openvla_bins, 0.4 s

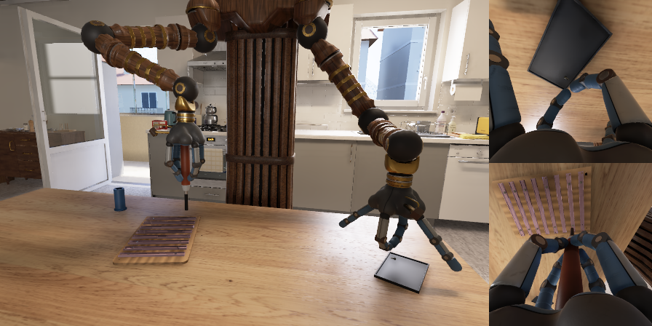R -197 44 926, -4 99 16, 75 -8 66, 20, tips 0 -20 179, 20 -7 178, 8 20 176, -18 7 176. L 399 232 756, -1 98 21, -78 12 -61, 4, tips 0 12 163, 146 0 157, 0 -12 163, -146 0 157. Base. Camera 408, 1 -98 -20

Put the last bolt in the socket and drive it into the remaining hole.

128 124 128 128 128 128 7 128 128 128 128 128 128 128 128 128 128 128 128 128 127 129 128 128 128 5 128 128 128 128 128 128 128 128 128 128 128 128 128 128 128
